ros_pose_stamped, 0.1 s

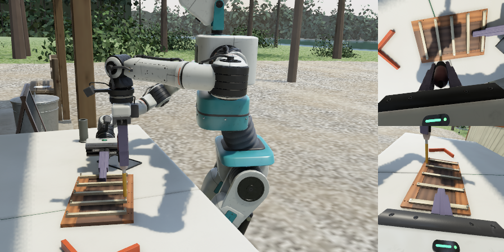R 454 269 783, -12 88 -46, 99 13 0, 0. L 357 417 905, -2 0 -100, 14 -99 0, 30. Base. Camera 201 1351 1257, -3 -97 -26, -100 2 2
right_pose: {position: {x: 0.4541, y: 0.2688, z: 0.7828}, orientation: {x: -0.564, y: -0.643, z: -0.341, w: 0.390}}
right_gripper: {position: 0.0000}
left_pose: {position: {x: 0.3568, y: 0.4172, z: 0.9052}, orientation: {x: 0.998, y: 0.068, z: -0.008, w: 0.001}}
left_gripper: {position: 0.0298}
base: {forward: 0.0000, left: 0.0000, turn_left: 0.000}

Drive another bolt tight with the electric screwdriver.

right_pose: {position: {x: 0.4542, y: 0.2643, z: 0.7662}, orientation: {x: -0.571, y: -0.650, z: -0.328, w: 0.379}}
left_pose: {position: {x: 0.3577, y: 0.4173, z: 0.9024}, orientation: {x: 0.998, y: 0.068, z: -0.009, w: 0.000}}
left_gripper: {position: 0.0004}
